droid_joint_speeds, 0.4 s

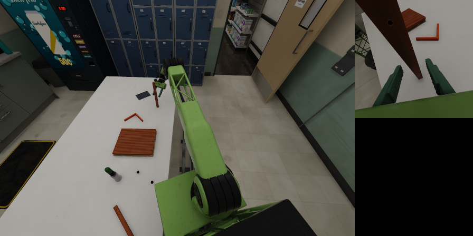R joints 5 76 52 31 95 -149, 994 47 153, -55 56 -62, 71 70 0, 55. Torso joints 807. Base. Head -19 50. Camera 13 169 964, 61 -21 -77, -33 -94 0

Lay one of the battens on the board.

[-0.09, 0.01, -0.07, -0.38, -0.02, -0.26, 0.65, 0.000, 0.000, 0.000, 0.000, 0.00, 0.00]
